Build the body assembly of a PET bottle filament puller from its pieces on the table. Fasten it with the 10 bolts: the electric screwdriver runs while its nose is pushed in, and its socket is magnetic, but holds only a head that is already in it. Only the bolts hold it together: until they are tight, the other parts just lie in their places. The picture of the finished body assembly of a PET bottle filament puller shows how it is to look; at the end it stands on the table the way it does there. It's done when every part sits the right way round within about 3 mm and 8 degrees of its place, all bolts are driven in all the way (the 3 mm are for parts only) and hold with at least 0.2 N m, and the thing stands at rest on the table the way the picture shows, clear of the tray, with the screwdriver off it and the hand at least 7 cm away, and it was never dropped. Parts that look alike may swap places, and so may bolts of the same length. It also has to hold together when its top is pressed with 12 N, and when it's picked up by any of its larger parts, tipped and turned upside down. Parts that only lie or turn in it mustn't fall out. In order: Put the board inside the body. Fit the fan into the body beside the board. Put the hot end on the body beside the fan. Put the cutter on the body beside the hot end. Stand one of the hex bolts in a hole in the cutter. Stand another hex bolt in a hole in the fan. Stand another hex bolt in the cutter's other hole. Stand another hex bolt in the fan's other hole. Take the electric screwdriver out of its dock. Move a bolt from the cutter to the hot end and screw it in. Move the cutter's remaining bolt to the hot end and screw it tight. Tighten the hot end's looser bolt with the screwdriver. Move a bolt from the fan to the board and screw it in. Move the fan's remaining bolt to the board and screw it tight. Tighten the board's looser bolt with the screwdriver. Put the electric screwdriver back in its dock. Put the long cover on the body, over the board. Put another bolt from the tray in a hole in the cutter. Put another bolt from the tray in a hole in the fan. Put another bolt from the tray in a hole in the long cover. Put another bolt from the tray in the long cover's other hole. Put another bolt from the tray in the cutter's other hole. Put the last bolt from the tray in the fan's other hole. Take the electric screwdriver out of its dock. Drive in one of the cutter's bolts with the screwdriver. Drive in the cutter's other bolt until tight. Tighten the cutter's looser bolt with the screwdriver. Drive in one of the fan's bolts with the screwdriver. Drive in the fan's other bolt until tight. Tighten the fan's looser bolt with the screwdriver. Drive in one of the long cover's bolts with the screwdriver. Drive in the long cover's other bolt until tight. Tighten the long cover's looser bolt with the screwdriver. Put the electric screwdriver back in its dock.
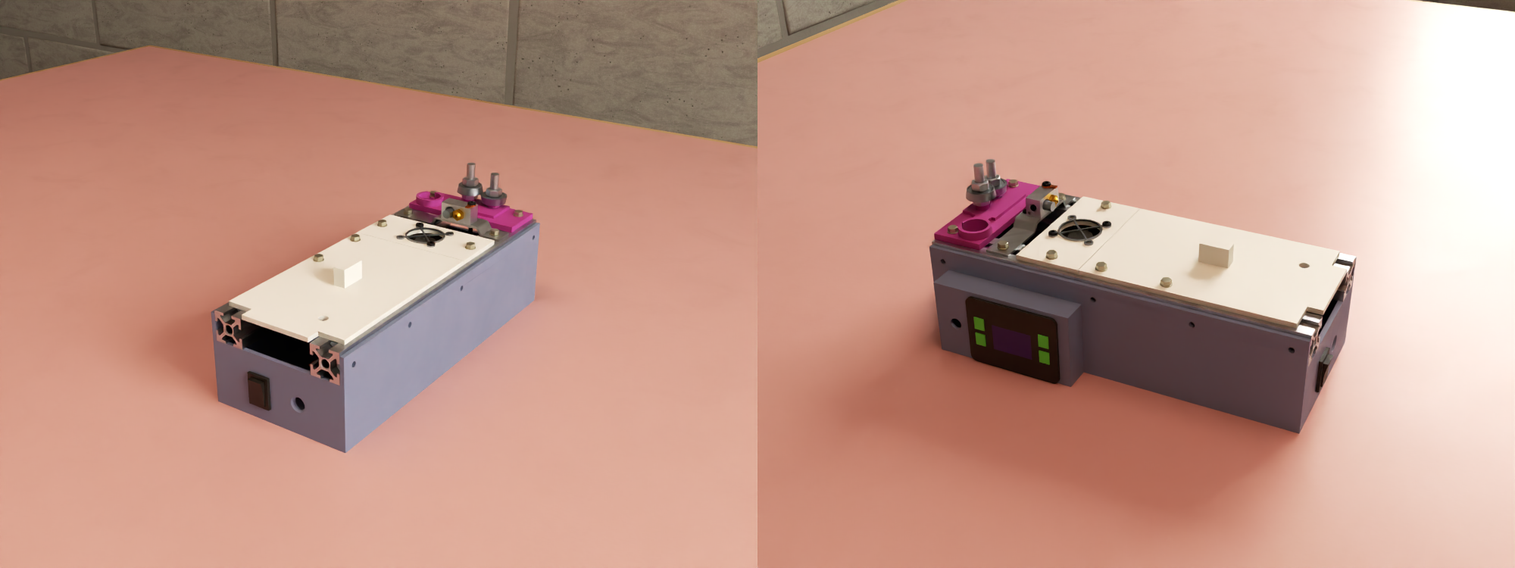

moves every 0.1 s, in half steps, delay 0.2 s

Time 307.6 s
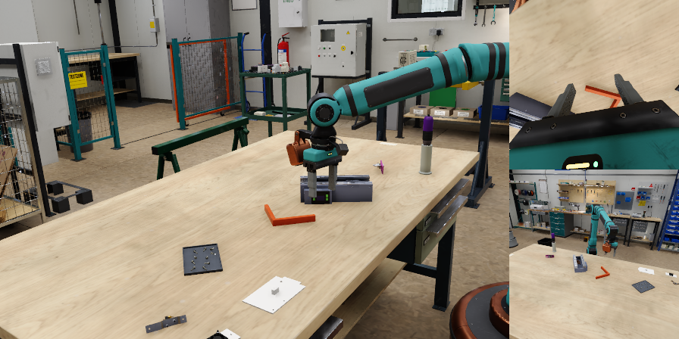C517 R538618570498600499428498430072

R449498378498458501500
R450498378497458500500
R451498379497458499500
R450496379498458501500
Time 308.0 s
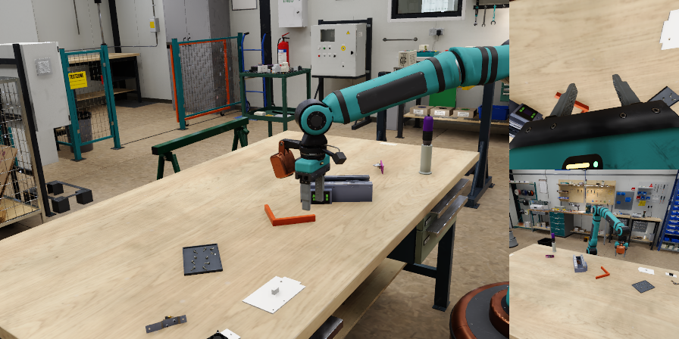C517 R529619549498600499449498414066

R449496380500458500500
R450494380500458500503
R450496380500458500500
R450498379498458501497
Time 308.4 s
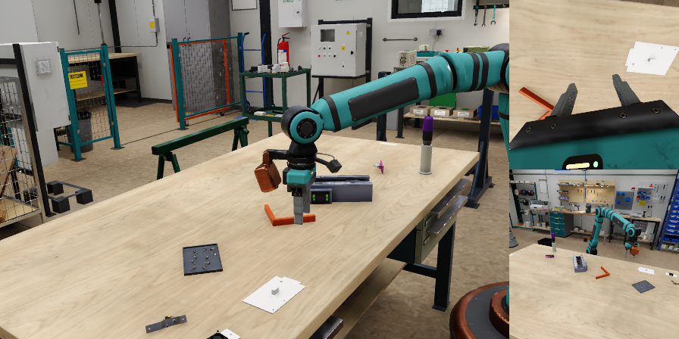C517 R521618528499600498472498404066

R450498379498458500500
R450498379498458500496
R450496379498458500500
R450494380498458500500
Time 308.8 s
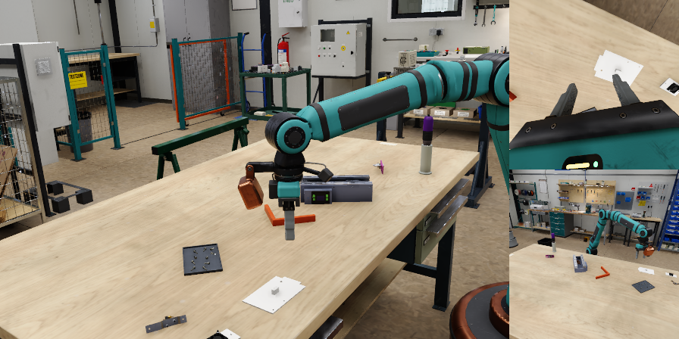C517 R512618507500600498497498400062

R450492380500458500500
R449494378500458500500
R448496380500458500500
R447502382498460499503
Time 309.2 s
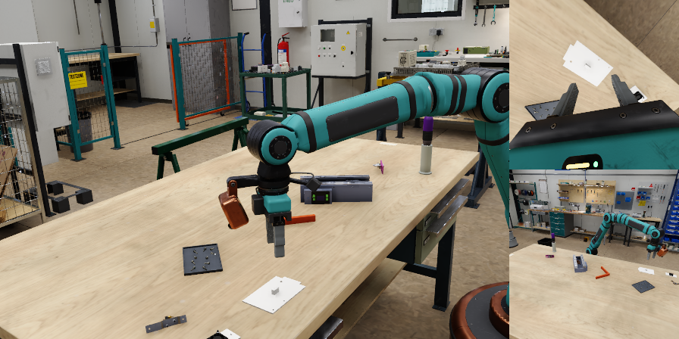C517 R503618486500600498523498403062

R450508384498460499500
R460516397498466499497
R474526421499474502500
R487528454499484502500
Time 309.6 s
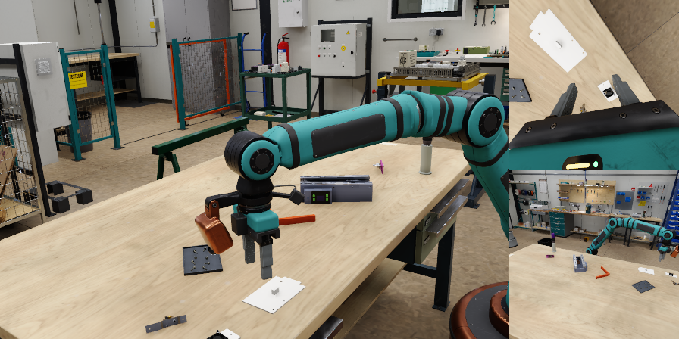C517 R494619465501600498546498411064

R496518479
hold
hold
R502496501500500500503
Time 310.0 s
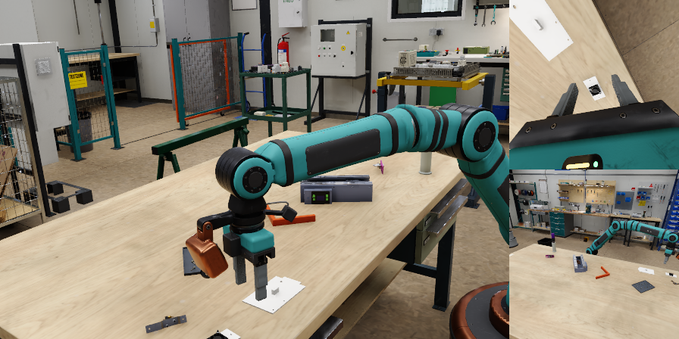C517 R491623457500600498555498416062

hold
R502496501500500500497
hold
hold
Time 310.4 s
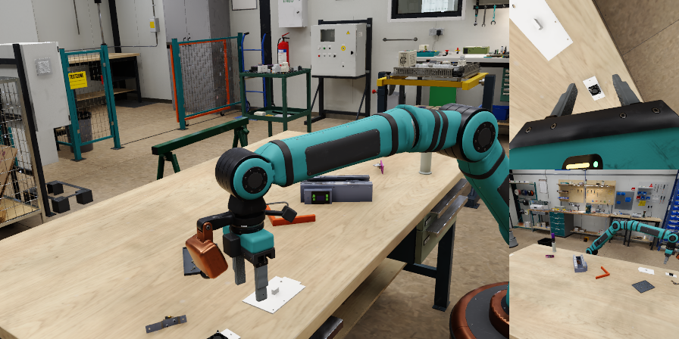C517 R491623457500600498555498416065

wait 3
R503496499500500500503
hold
R503496499500500500497
hold
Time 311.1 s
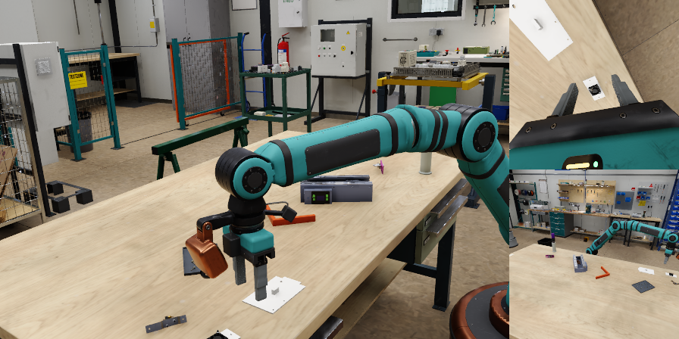C517 R491623457500600498555498416065

hold
hold
hold
hold
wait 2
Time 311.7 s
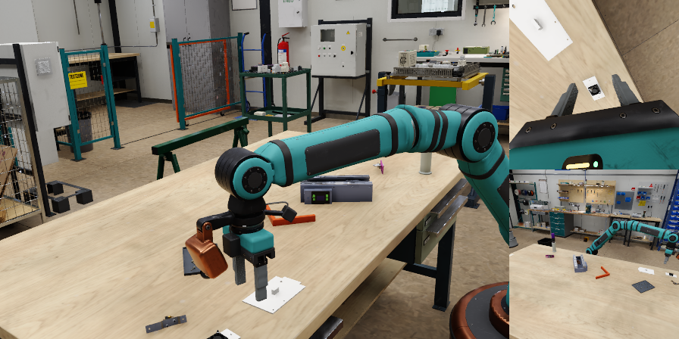C517 R491623457501600498555498416062

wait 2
R503498502500500500503
hold
R502496501500500500497
R502496501
hold
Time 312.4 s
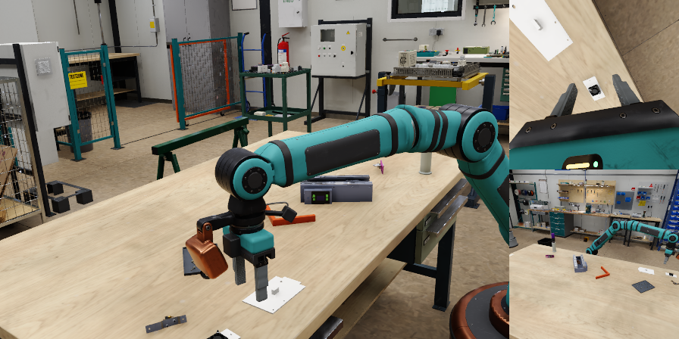C517 R491623457501600498555498416065

hold
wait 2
R503496499500500500503
hold
R502496501500500500497
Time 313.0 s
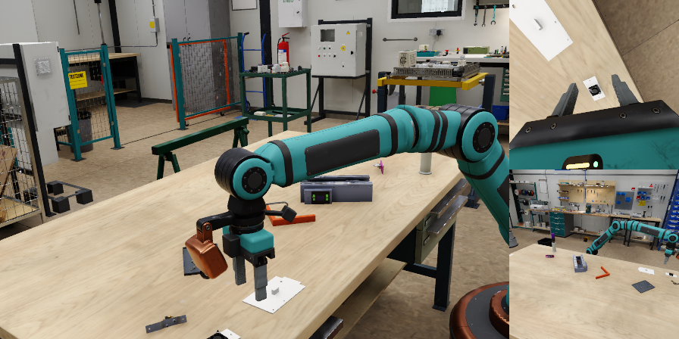C517 R491623457501600498555498416064

hold
hold
hold
hold
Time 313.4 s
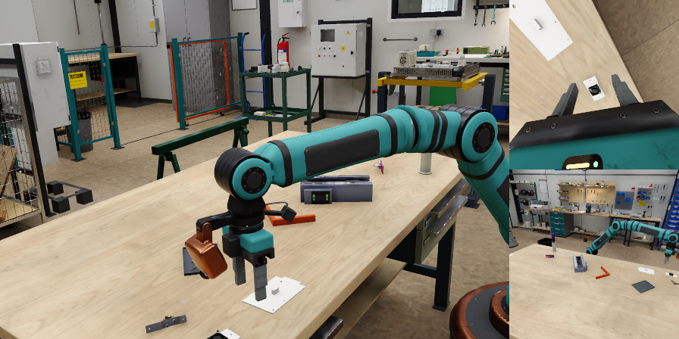C517 R491623457501600498555498416062

hold
R504496500499500502503
hold
R504496500500500500497
R502496501500500500500
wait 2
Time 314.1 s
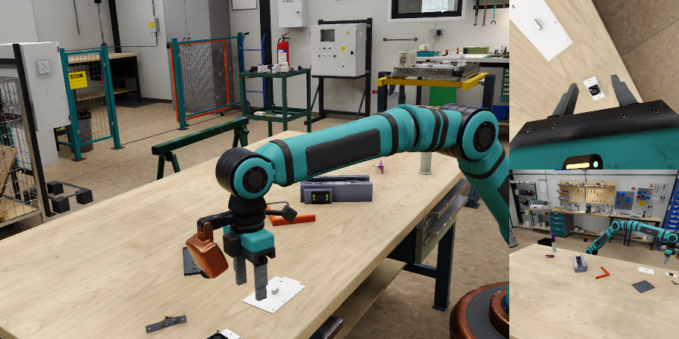C517 R491623457501600498555498416061

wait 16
R503488499
R503472499
R502462501503508502503
R496466502510520507500
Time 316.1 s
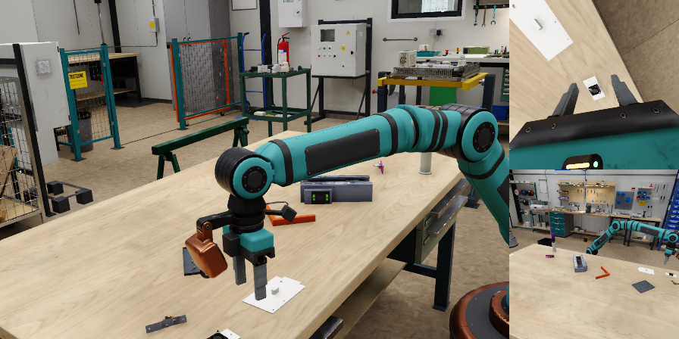C517 R491623457501600498555498416061

R490482501518534513497
R485500498526546520500
R481508497529556526497
R478512495528560531500
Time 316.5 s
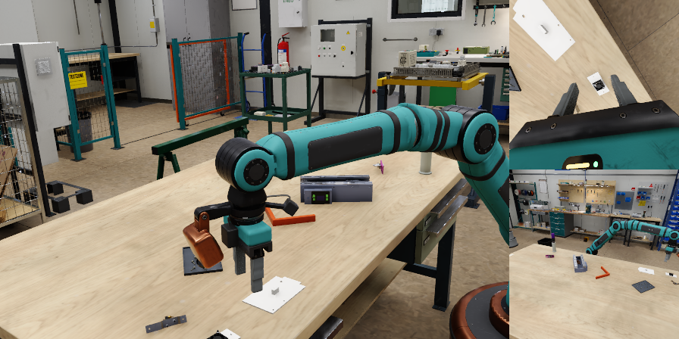C517 R489618457496600505543506410060

R477514494526562538497
R477516493524560542500
R477518491523556547497
R474520490520554552500
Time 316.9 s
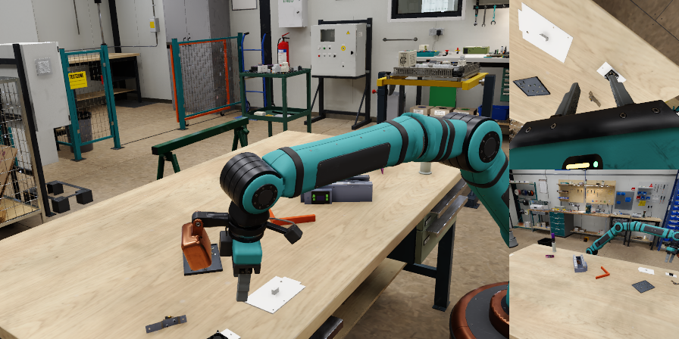C517 R485621456484596524506525403054

R475522491516550555497
R474524495513548559500
R473526496508542563500
R473530494505538566500
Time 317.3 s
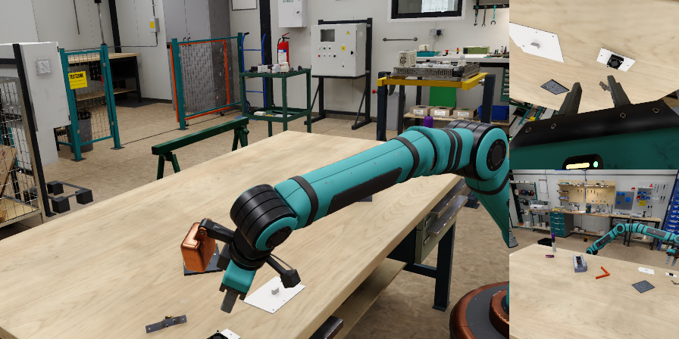C517 R480626455469585542466532411048

R473532490501534566497
R476538483497528563500
R481544482495520552500
R491548490498510534500
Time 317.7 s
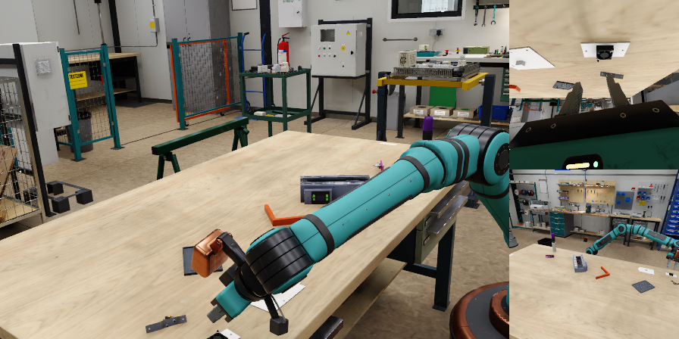C517 R475631454451568554436515424045

R499540499
R503524500
R503508500499500501500
R503500500
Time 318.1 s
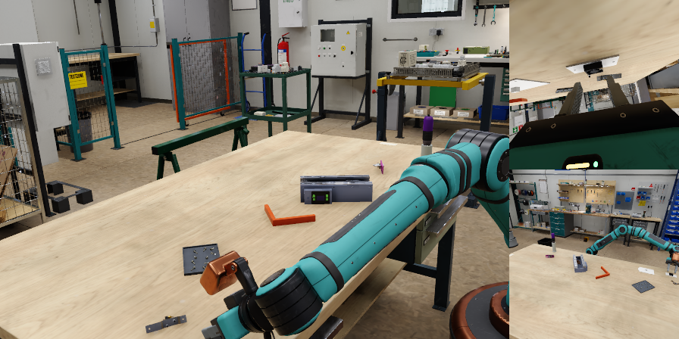C517 R473640452443559557430501429045

hold
hold
hold
hold
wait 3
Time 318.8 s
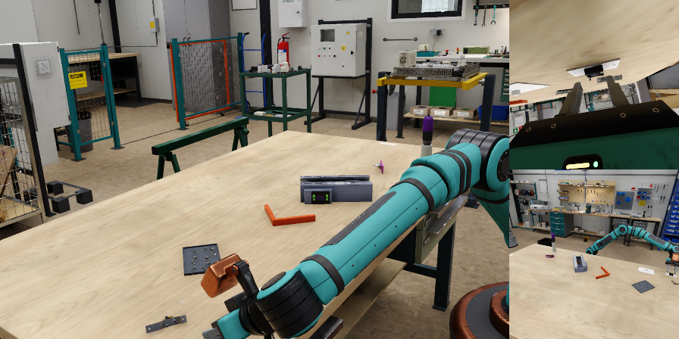C517 R473641452443559557430501429045

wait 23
R500500497
R499506493501502501500
R499514490
R500520494
R501516499
hold
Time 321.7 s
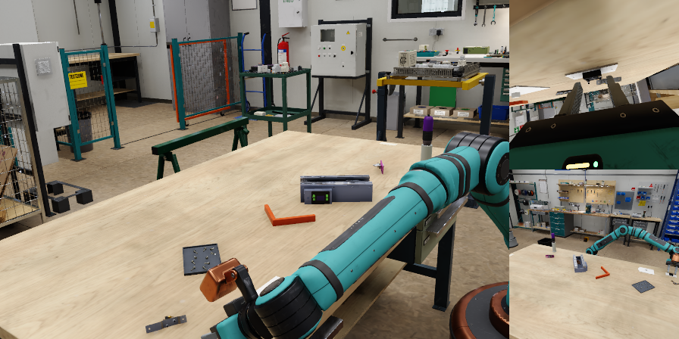C517 R473643451443558558429501429045

hold
R501496501500500500494
hold
R501496501500500500494
